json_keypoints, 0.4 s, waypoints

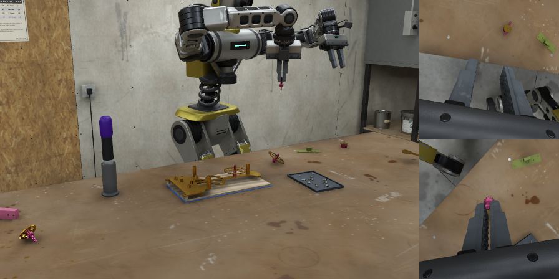R 396 -124 280, -18 23 -96, 77 63 1, 5. L 398 266 297, 41 -19 -89, -36 -93 4, 30. Base. Camera 1233 -1352 450, -67 70 -25, 72 69 -1
{"right": {"points": [418.1, -152.2, 394.9, 386.7, -131.9, 280.2, 406.1, -116.0, 280.4]}, "left": {"points": [348.7, 288.9, 404.2, 388.7, 242.7, 297.9, 406.5, 289.1, 296.1]}, "base": [0.0, 0.0, 0.000]}

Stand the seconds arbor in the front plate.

{"right": {"points": [417.3, -148.7, 399.9, 388.9, -131.9, 284.1, 404.2, -118.3, 284.1]}, "left": {"points": [348.4, 301.4, 413.9, 391.0, 264.3, 305.1, 403.9, 312.2, 305.2]}}
